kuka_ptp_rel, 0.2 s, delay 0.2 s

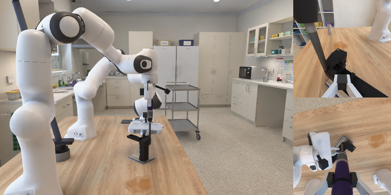R joints 11 4 29 118 -3 59 51, 495 -12 308, 1 -1 -100, -18 -98 1, 30. L joints -31 44 55 132 75 42 25, 464 18 120, -17 -95 -26, -99 17 0, 0. Camera 425 -1118 524, 5 99 -16, 100 -5 0

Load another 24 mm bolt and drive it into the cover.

R: GRIP(20.8)
L: GRIP(3.6)
